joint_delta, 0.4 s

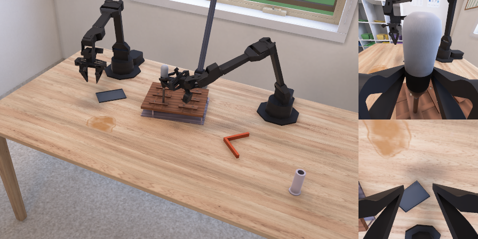R joints 11 8 93 0 79 0, 448 -396 155, 0 0 -100, 19 -98 0, 48. L joints 48 24 90 93 47 69, 340 -60 203, -11 -96 -24, -99 12 -1, 36. Camera 1721 614 1085, -74 -31 -59, -42 91 4

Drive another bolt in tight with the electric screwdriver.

R500500500500500500499 L496500518534509461490
